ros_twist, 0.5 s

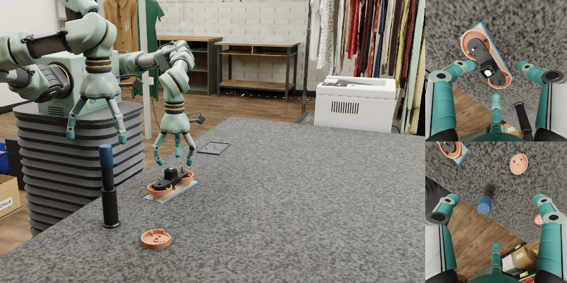R 450 -437 270, 0 0 -100, 17 -99 0, 139, tips 0 -77 147, 67 39 148, -67 39 147. L 497 -154 115, 0 0 -100, 99 -15 0, 83, tips 0 49 147, 43 -25 147, -43 -25 147. Base. Camera 1090 -1254 555, -37 88 -30, 92 39 0

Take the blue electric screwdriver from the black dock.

right_twist: {linear: {x: -0.028, y: 0.047, z: -0.021}, angular: {x: 0.00, y: 0.00, z: -0.30}}
right_gripper: {position: 0.102}
right_thumb: {thumb_x: 0.000, thumb_y: 0.018, thumb_z: 0.000}
right_index: {index_x: -0.027, index_y: -0.017, index_z: 0.000}
right_middle: {middle_x: 0.030, middle_y: -0.017, middle_z: 0.000}
left_twist: {linear: {x: 0.000, y: 0.000, z: 0.000}, angular: {x: 0.00, y: 0.00, z: 0.00}}
left_gripper: {position: 0.083}
left_thumb: {thumb_x: 0.000, thumb_y: 0.000, thumb_z: 0.000}
left_index: {index_x: 0.000, index_y: 0.000, index_z: 0.000}
left_middle: {middle_x: 0.000, middle_y: 0.000, middle_z: 0.000}
cmd_vel: {linear: {x: 0.000, y: 0.000}, angular: {z: 0.000}}
